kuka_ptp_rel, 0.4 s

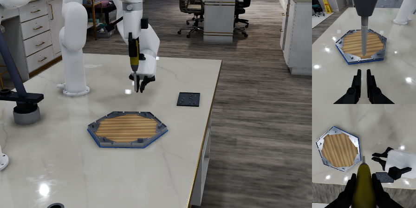R joints 75 28 -28 76 13 80 -137, 412 156 268, 0 -1 -100, -7 100 -1, 34. L joints -37 10 25 145 63 64 -149, 410 221 92, 0 -85 -52, -100 -1 1, 12. Camera 814 -1153 620, -22 89 -39, 97 23 -2

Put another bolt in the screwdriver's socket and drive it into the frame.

R: PTP_REL {A1 -2.53, A2 -2.61, A3 1.69, A4 8.39, A5 -1.07, A6 -6.27, A7 -13.13}
R: GRIP(0.3)
L: PTP_REL {A1 2.93, A2 1.46, A3 -2.92, A4 -7.07, A5 -8.21, A6 -3.27, A7 37.32}
L: GRIP(8.0)
